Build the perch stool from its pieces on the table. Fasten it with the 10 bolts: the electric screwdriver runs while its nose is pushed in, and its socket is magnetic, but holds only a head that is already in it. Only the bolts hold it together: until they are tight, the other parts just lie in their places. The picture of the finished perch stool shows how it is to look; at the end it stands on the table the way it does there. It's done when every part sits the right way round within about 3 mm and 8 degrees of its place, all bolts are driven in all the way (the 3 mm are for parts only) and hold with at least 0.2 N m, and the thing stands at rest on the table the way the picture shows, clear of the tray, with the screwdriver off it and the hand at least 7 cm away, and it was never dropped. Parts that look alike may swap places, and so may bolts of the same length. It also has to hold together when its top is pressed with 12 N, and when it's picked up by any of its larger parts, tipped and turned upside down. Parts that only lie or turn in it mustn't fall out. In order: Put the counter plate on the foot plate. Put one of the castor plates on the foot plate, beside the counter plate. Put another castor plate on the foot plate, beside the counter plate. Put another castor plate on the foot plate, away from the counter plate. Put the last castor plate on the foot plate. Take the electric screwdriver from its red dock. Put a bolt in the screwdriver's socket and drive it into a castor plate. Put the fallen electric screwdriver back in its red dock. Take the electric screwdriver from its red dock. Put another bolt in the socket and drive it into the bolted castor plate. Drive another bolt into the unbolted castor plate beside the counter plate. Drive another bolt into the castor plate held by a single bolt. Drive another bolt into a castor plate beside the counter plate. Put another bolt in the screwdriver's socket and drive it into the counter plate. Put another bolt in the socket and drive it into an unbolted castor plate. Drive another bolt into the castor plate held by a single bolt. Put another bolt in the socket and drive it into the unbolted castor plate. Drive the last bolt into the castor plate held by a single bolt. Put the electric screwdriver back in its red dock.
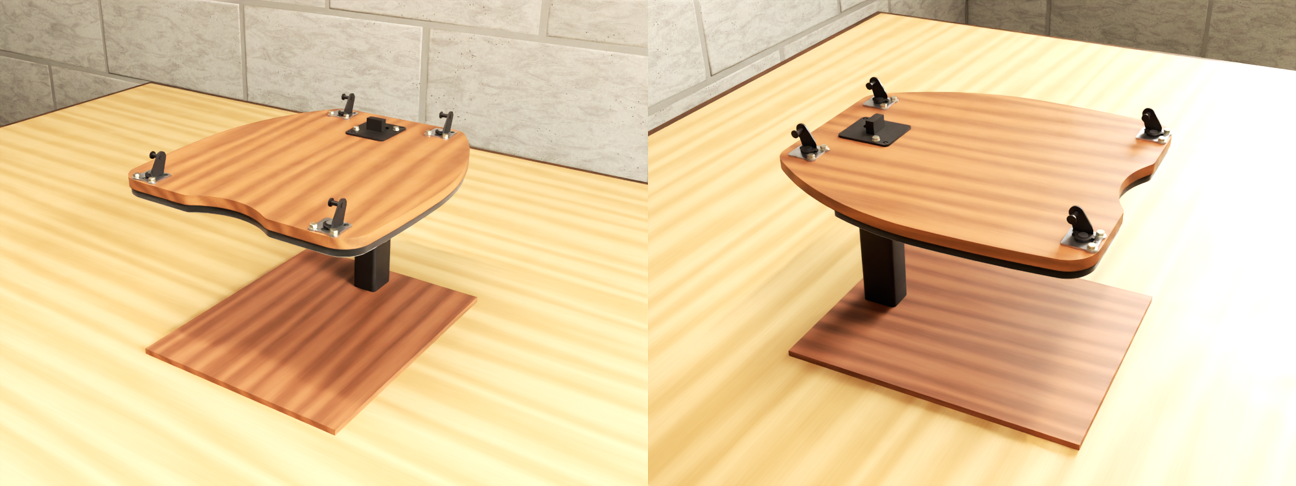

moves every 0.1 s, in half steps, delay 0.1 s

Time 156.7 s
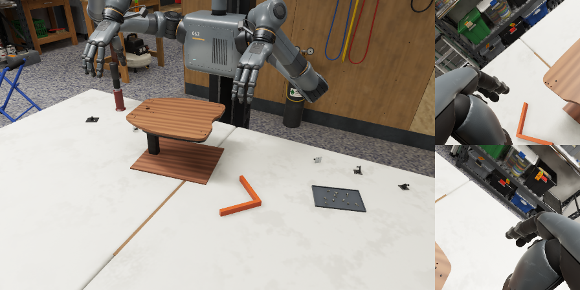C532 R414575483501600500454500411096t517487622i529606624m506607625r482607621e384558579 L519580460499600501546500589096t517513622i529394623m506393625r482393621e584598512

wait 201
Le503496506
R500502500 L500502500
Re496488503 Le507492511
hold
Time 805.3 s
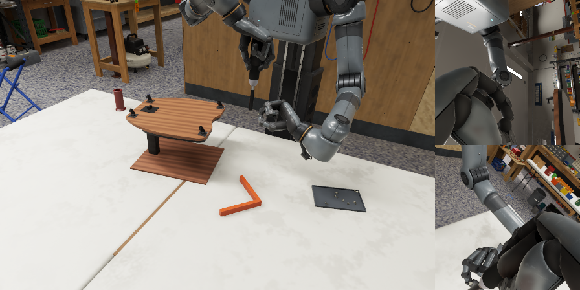C532 R525564464504600504600496492018t508528622i525564624m506561624r486543556e477540543 L529603465403509521488557419000t517459607i524449609m506456567r487458559e616594506

hold
hold
hold
hold
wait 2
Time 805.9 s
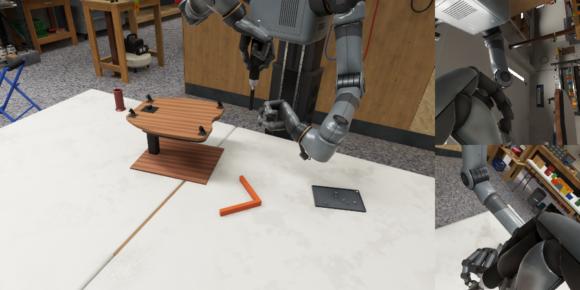C532 R525564464504600504600496492018t508528622i525564624m506561624r486543556e477540543 L530603465403509521488557419000t517459607i524449609m506456567r487458559e616594506

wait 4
L496500501
L490500501
L484498500
L480498500
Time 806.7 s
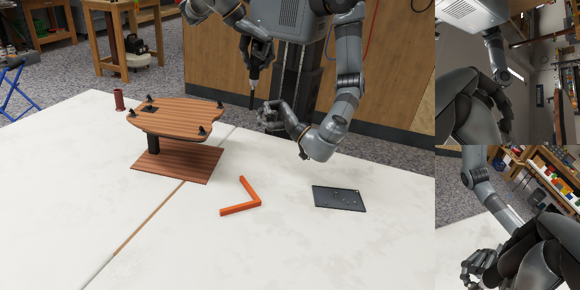C532 R525564464504600504600496492018t508528622i525564624m506561624r486543556e477540543 L528603465403509521488557419000t517459607i524449609m506456567r487458559e614594506

L482500500
L486500502e499498494
L490498503
L496496501
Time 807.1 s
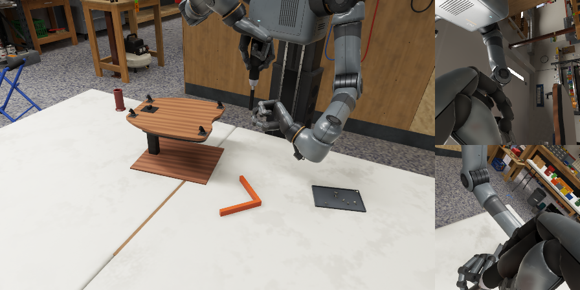C532 R525564464504600504600496492018t508528622i525564624m506561624r486543556e477540543 L524603465403509521488557419000t517459607i524449609m506456567r487458559e613594504

L498494502
L500494502
L500496502
hold
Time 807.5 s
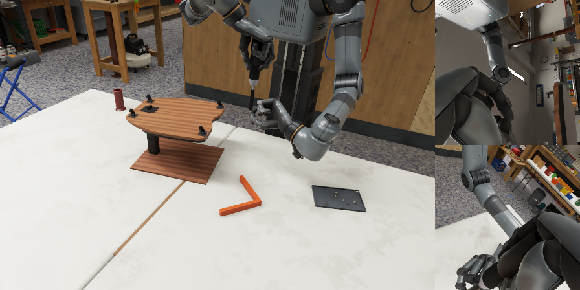C532 R525564464504600504600496492018t508528622i525564624m506561624r486543556e477540543 L524602465403509521488557419000t517459607i524449609m506456567r487458559e613594504

L500498500
hold
Ri498480492
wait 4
R500498500
hold
hold
hold
R502500500
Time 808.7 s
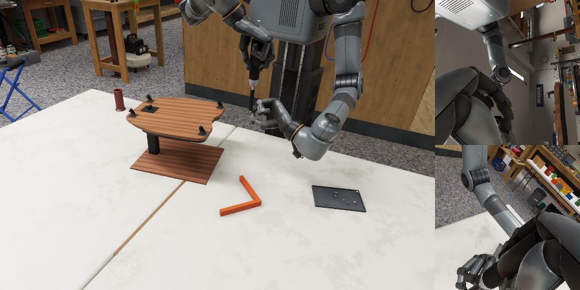C532 R525564464504600504600496492018t508528622i525563624m506561624r486543556e477540543 L524602465403509521488557419000t517459607i524449609m506456567r487458559e613594504

hold
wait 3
R500500502
hold
hold
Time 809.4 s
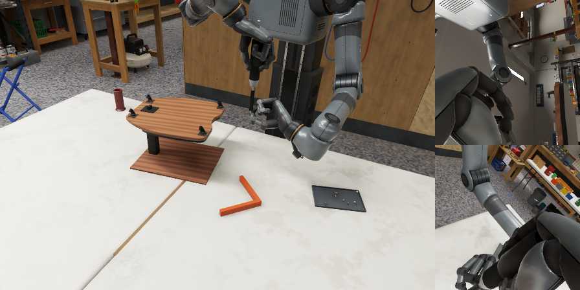C532 R525564464504600504600496492018t508528622i525563624m506561624r486543556e477541543 L524602465403509521488557419000t517459607i524449609m506456567r487458559e613594504

hold
R500498500
hold
R502498500 Li500504497
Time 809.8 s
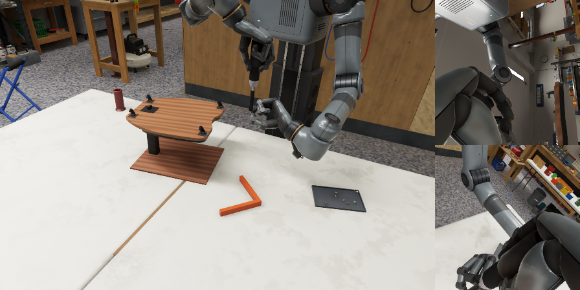C532 R525564464504600504600496492018t508528622i525563624m506561624r486543556e477541543 L524602465403509521488557419000t517459607i524449609m506456567r487458559e613594504

hold
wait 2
R500500502
hold
hold
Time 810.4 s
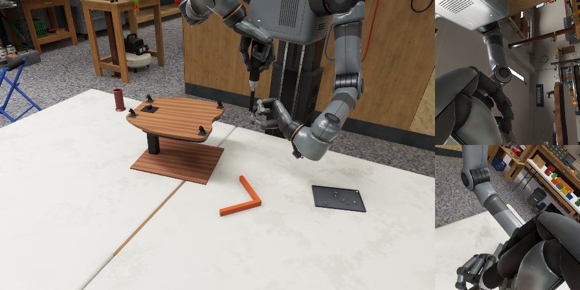C532 R525565464504600504600496492017t508528622i525563624m506561624r486543556e477541543 L524602465403509521488557419000t517459607i524449609m506456567r487458559e613594504

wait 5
Re537546493
R502498498
R506500497
hold
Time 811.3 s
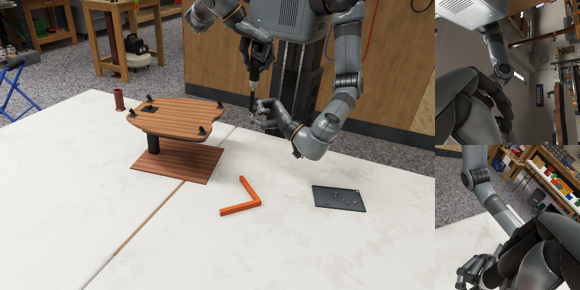C532 R526565464504600504600496492017t508528622i525563624m506561624r486543556e482546542 L524602465403509521488557419000t517459607i524449609m506456567r487458559e613594504

R500498504
R495498507
R493498507
hold
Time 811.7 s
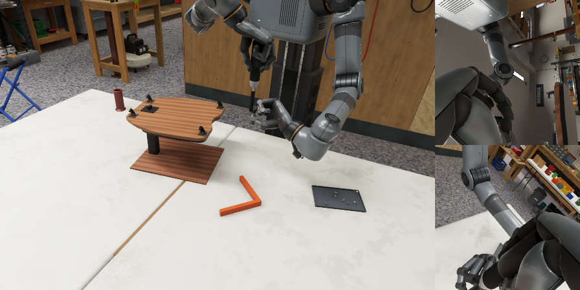C532 R525565464504600504600496492017t508528622i525563624m506561624r486543556e481547542 L524602465403509521488557419000t517459607i524449609m506456567r487458559e613594504

R502498500
R506498497
R509498495
hold
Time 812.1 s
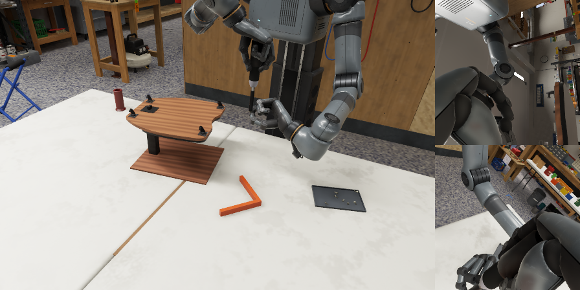C532 R526565464504600504600496492017t508528622i525563624m506561624r486543556e482546542 L524602465403509521488557419000t517459607i524449609m506456567r487458559e613594504

R498498502
R491498505
R491498505t511534486
hold
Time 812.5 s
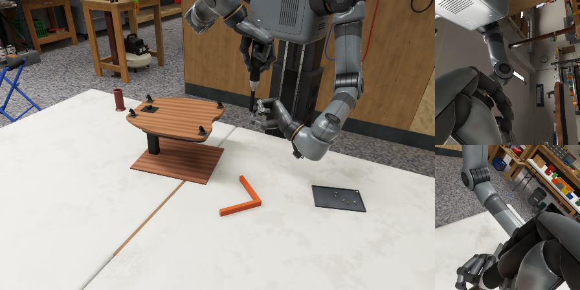C532 R525565464504600504600496492017t508528622i525563624m506561624r486543556e481547542 L524602465403509521488557419000t517459607i524449609m506456567r487458559e613594504

R502498500
R506500497t509535486
R509500493
R504498497
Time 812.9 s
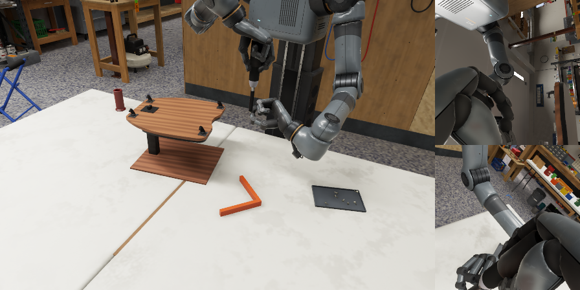C532 R526565464504600504600496492017t509528622i525563624m506561624r486543556e482546541 L524602465403509521488557419000t517459607i524449609m506456567r487458559e613594504

R498498502 L500498502
R493498505
R493498507
hold
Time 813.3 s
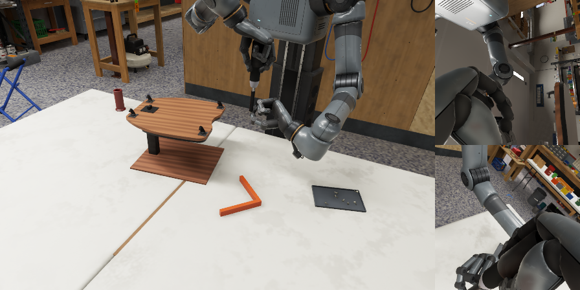C532 R525565464504600504600496492017t508528622i525563624m506561624r486543556e482547542 L524602465403509521488557419000t517460607i524449609m506456567r487458559e613594504

R502498500 Lt502497498
R504498499500508500500
R502500500500522500500
R500500502500534500500 Li500504498
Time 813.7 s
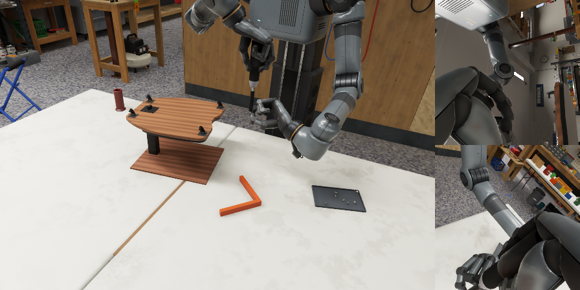C532 R526565464505600504599496487017t508528622i525563624m506561624r486543556e481548543 L524602465403509521488557419000t517460607i524449609m506456567r487458559e613594504

R498498502500536500500
R498498502500536500500
R500498500500536500500
R500498500500536500500
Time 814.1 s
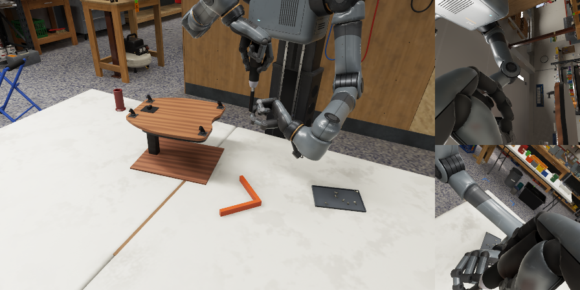C532 R525565464505600503592496460017t508528622i525563624m506561624r486543556e477553548 L524602465403509521488557419000t517460607i524449609m506456567r487458559e613594504

R500498500500536500500
R500498502500536500500
R500498502500536500500t511535486
R500498502500536500500
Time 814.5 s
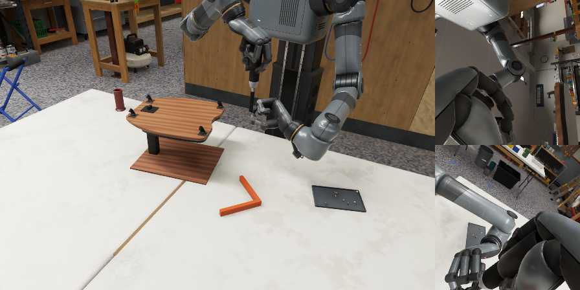C532 R525565463506600501577496436017t508528622i525563624m506561624r486543556e475557552 L524602465403509521488557419000t518460607i524449609m506456567r487458559e613594504

R500500502500536500500
R500500500500536500500t510535486
R500498500500534500500
R500498502500534500500
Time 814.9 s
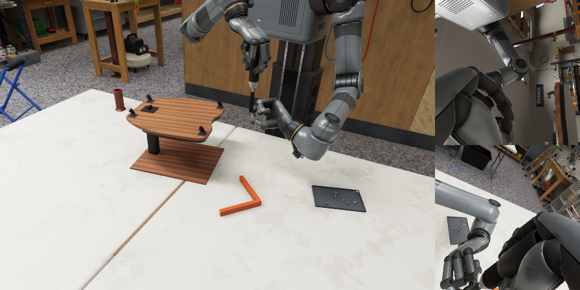C532 R525565463505600499556496417017t509528622i525563624m506561624r486543556e475560555 L524602465403509521488557419000t518460607i524449609m506456567r487458559e613594504

R500498502500536500500
R500498502500536500500
R500498502500536500500
R500498502500536500500
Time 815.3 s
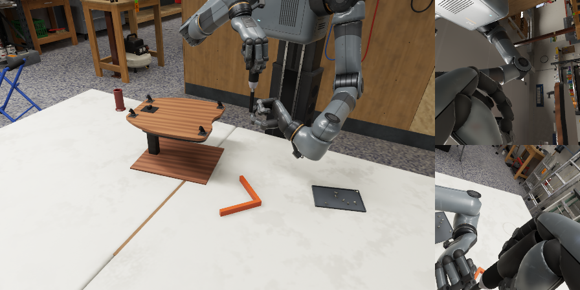C532 R524565463505600498531497405017t509528622i525563624m506561624r486543556e475562556 L524602465403509521488557419000t518460607i524449609m506456567r487458559e613594504

R500498502500536500500
R500498502500534500500
R500498500500534500500
R500498500500536500500
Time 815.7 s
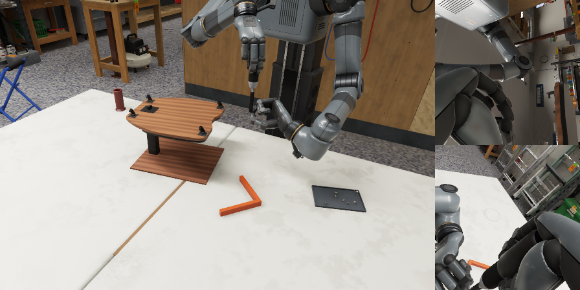C532 R524565463504600497504497400017t509528622i525563624m506561624r486543556e478563555 L524602465403509521488557419000t518460607i524449609m506456567r487458559e613594504

R500498502500536500500 Lt501497499
R500498502500536500500
R500498502500536500500
R502498502500528500500
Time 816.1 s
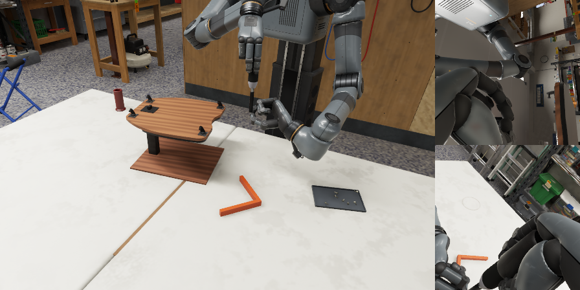C532 R523565463503600496476497403017t509528622i525563624m506561624r486543556e481564552 L524602465403509521488557419000t518460607i524449609m506456567r487458559e613594504

Rt509535486
hold
hold
hold
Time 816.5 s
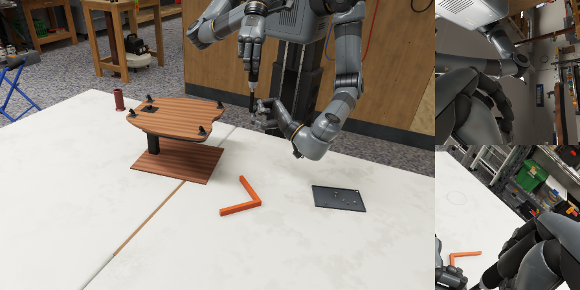C532 R523565463502600496468497405017t508528622i525563624m506561624r486543556e482564552 L524602465403509521488557419000t518460607i524449609m506456567r487458559e613594504

Re544538499
Rt510534486 L500502500m500500499
L502504500i500503498
L500506500t501498499i500502498m500500501r500500501
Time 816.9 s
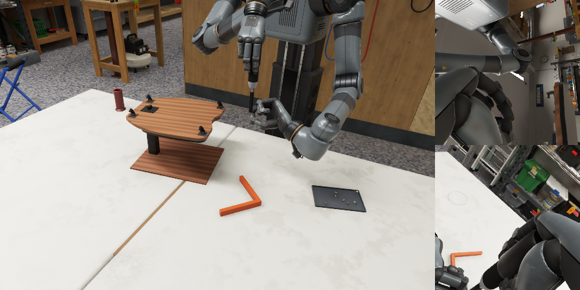C532 R524565463502600496468497405017t508528622i525563624m506561624r486543556e487568552 L524602465403509521488557419000t517460607i524449609m506456566r487458559e613594504

L498508502
L500510502m500500502r500500502
L500508502t500499499i500501499m500500502
L500510500m500500502r500501502
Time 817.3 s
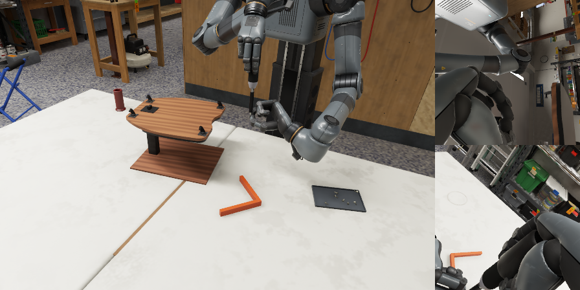C532 R523565463503600495468497405017t508528622i525563624m506561624r486543556e487568552 L524604465403509521488557419000t518460607i524449609m506456568r487458560e613594504

L500510500t500499500m500500502
hold
Lr500500501
Li500501500m500500501
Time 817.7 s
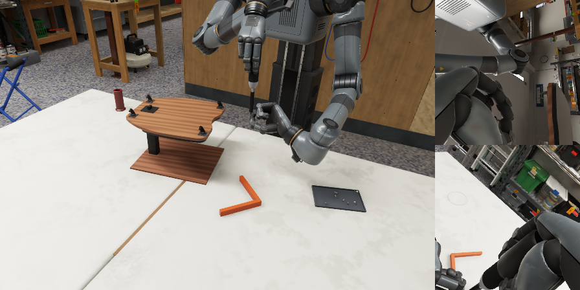C532 R523565463503600496468497405017t508528622i525563624m506561624r486543556e487568552 L524606465403509521488557419000t518459607i524449608m506456570r487459562e612594504

Rt510534486
hold
hold
hold
hold
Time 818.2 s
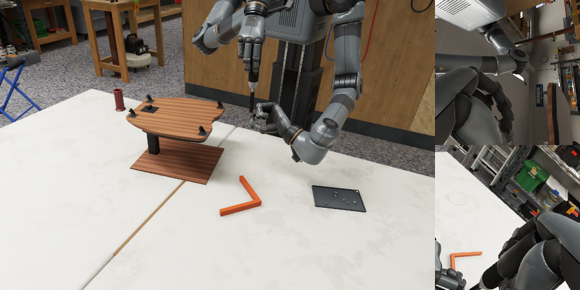C532 R523565463503600496468497405017t508528622i525563624m506561624r486543556e487568552 L524605465403509521488557419000t518459607i524450608m506456570r487459562e612594504

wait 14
R496492501500502500500 Lr500500501
R490480501e480480496 Lt500502500i500498500m500500502r500500502
R473472503498506500500e460466499 L502506500t500505500i501494500m500500504r500501503
R447474503500512502500e447462507 L504520499500498500500t500506500i501492500m500500504r500501503
R423480504500514502500 L509530495504494497500
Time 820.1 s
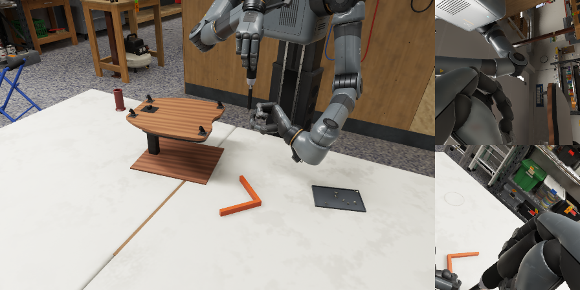C532 R519562463502600495464496407017t508528622i525563624m506561624r486543556e480562552 L524607465403509521488557419000t518462607i525446608m506456573r487460565e612594504

R407484505500516500500 L515530490514488488500
R403488506500516500500e464494528 L524528485519482480500
R401492506500516500500 L531528482521480478500
R403494506500518502500 L533526480521480480500
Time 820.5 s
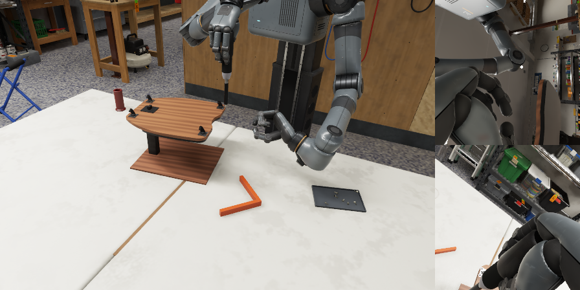C532 R498559464501600495453496412017t508528622i525563624m506561624r486543556e472561558 L528614461402518512503566425000t517465607i525442608m506456575r487460566e617595508

R399494505500518502500 L537528476521478480500
R397494503500516502500 L540528473521478480500
R397494503500516502500 L540528473521480480500
R399494504498518502500 L538528470521478480500
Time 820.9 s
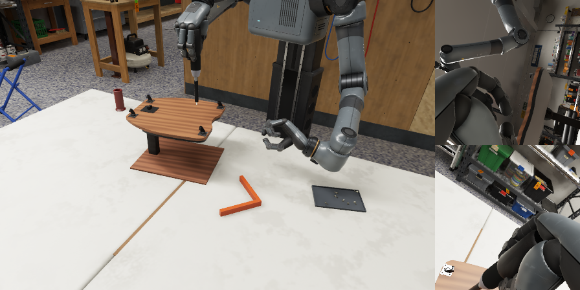C532 R475558465500600495442495418017t508528622i525563624m506561624r486543556e467559562 L536620455405532501525575439000t517465607i525442608m506456575r487460566e623595512

R403492502498518500500 L538524470521478480500
R407494503500516500500 L538524472521480478500
R409502505500516502500e480484516 L540524473521480478500e531490510
R413510505500516502500 L542522471521478480500
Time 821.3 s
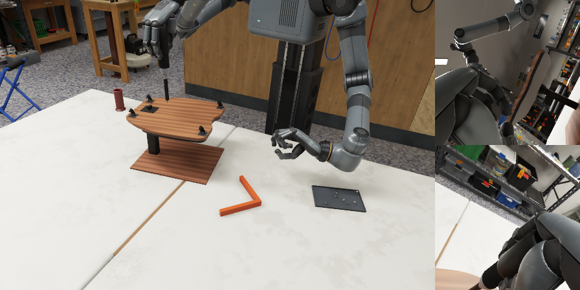C532 R454557465499600494432495427017t508528622i525563624m506561624r486543556e463556565 L545627449412547493545578457000t517465607i525442608m506456575r487460566e629594515

R415516505500518502500 L544520471521478480500
R423518504498518502500e500502502 L544520473521480480500
R433520502498516502500 L545520475521480480500
R450520500500514502500 L545516477521478480500
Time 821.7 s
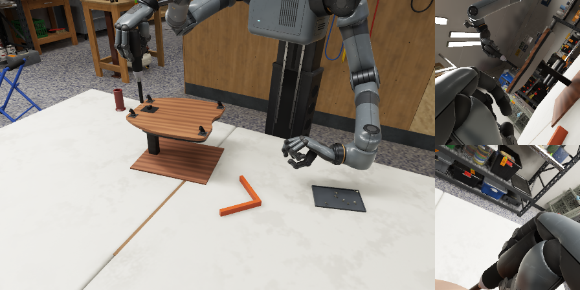C532 R435562466498600494423495436017t508528622i525563624m506561624r486543556e462555566 L554632442422562488563575478000t517465607i525442608m506456575r487460566e635591517

R466518502500512502500 L547514478521478480500
R479516503500508502500 L551514480521480480500
L551512480521480480500e538480505
L551510478521478478500
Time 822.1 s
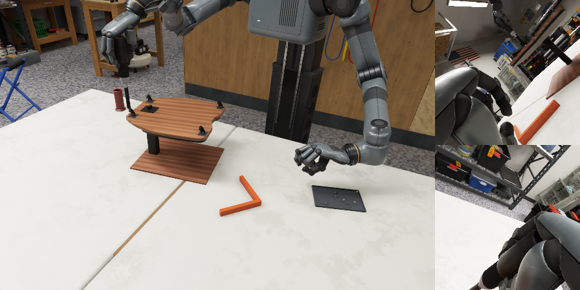C532 R428566466497600495419494442017t508528622i525563624m506561624r486543556e462556566 L565636437434575488575566501000t517465607i525442608m506456575r487460566e642588519

L553508480521478478500
L551506482521480480500
L551508482521480480500
R500498502 L549510482521480478500
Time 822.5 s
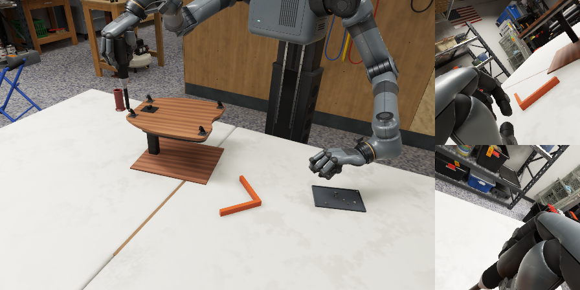C532 R428566466496600495419494442017t508528622i525563624m506561624r486543556e462556566 L577638432449586492582551524000t517465607i525442608m506456575r487460566e650583519

L547510482519478478500
L544510485519478480500
L538510487521480480500
L534512488521480478500
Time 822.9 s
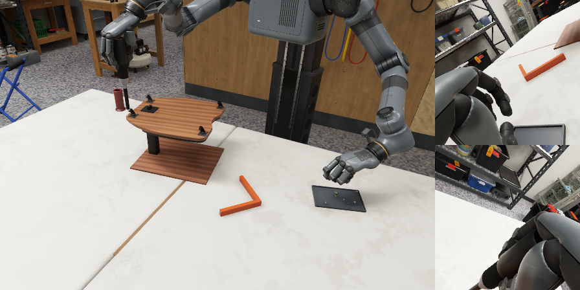C532 R428566466496600495419494442017t508528622i525563624m506561624r486543556e462556567 L588641429464593500584533544000t517465607i525442608m506456575r487460566e655577516

L530514490521480478500e519472478
L523518491521480480500
L517518492521478480500
L511518493519480480500
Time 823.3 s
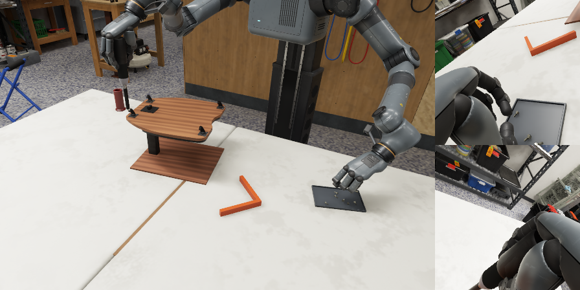C532 R428566466496600495419494442017t508528622i525563624m506561624r486543556e462556567 L594645427478597511579511560000t517465607i525442608m506456575r487460566e658572512

L504516497514486486500
L500514498509490491500
L500506500505494495500
hold
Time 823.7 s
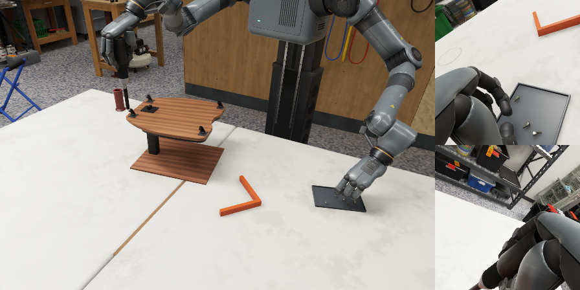C532 R428566466496600495419494442017t508528622i525563624m506561624r486543556e462556567 L595648426486597519573497569000t517465607i525442608m506456575r487460566e657573509

hold
hold
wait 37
Rt510534487
hold
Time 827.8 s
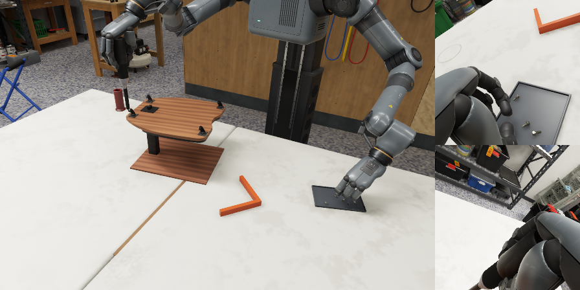C532 R428566466496600495419494442017t508528622i525563624m506561624r486543556e462556567 L595648426486597519573497569000t517465607i525442608m506456575r487460566e657572509

hold
hold
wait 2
Rt509534486
hold
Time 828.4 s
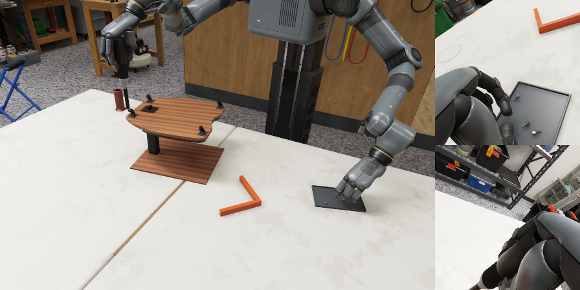C532 R428566466496600495419494442017t509528622i525563624m506561624r486543556e462556567 L595648426486597519573497569000t517465607i525442608m506456575r487460566e657572509

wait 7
Ri498480492
hold
hold
hold
hold
hold
